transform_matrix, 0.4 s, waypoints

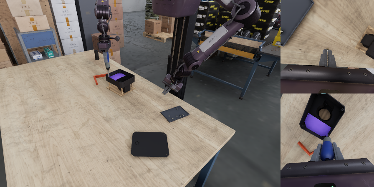R 499 -137 993, -1 -1 -100, 70 71 -1, 30. L 296 225 837, 9 -46 -88, 41 -79 46, 2. Base. Camera 962 785 1394, -53 -64 -55, -78 63 1
right matrix: -0.711 0.703 -0.009 0.499 0.703 0.711 -0.007 -0.137 0.002 -0.011 -1.000 0.993; gripper: 0.030
left matrix: 0.909 0.407 0.088 0.296 0.399 -0.792 -0.463 0.225 -0.119 0.456 -0.882 0.837; gripper: 0.002
base: 0.000 0.000 0.000

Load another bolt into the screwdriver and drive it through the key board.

right matrix: -0.711 0.703 -0.007 0.499 0.703 0.711 -0.006 -0.137 0.001 -0.009 -1.000 0.987; gripper: 0.000
left matrix: 0.974 -0.195 0.116 0.303 -0.077 -0.766 -0.638 0.172 0.213 0.613 -0.761 0.851; gripper: 0.005
